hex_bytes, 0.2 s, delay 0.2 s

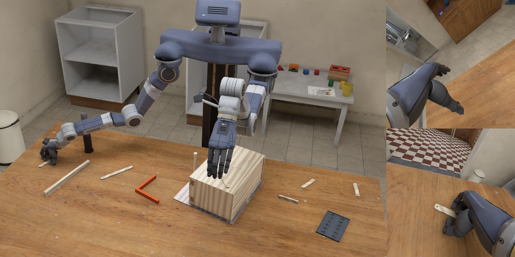R -687 1234 1609, -17 96 -23, -79 1 61, 15, tips 17 25 106, 18 68 107, 7 43 74, -10 40 66, -22 39 59. L 85 778 1033, 0 100 0, 28 0 96, 96, tips 15 12 123, 21 -106 124, 4 -106 125, -13 -107 122, -28 -104 102. Base. Camera 1230, 1 53 85, 100 -2 0

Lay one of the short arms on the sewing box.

800800800800800800EB680381D7FF80D7D6801800800800800800800800800800800800800800800800000800800800800800800800800800800800800800800800800800800
